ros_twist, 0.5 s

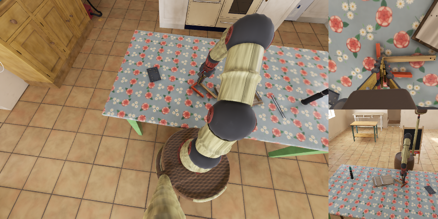R 519 -291 820, 11 1 -99, -91 -41 -11, 0. Base. Camera 22 174 1644, 39 -13 -91, -31 -95 0

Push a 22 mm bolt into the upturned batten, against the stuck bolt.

twist: {linear: {x: 0.003, y: 0.002, z: 0.000}, angular: {x: 0.02, y: 0.01, z: -0.27}}
gripper: {position: 0.000}
cmd_vel: {linear: {x: 0.000, y: 0.000}, angular: {z: 0.000}}
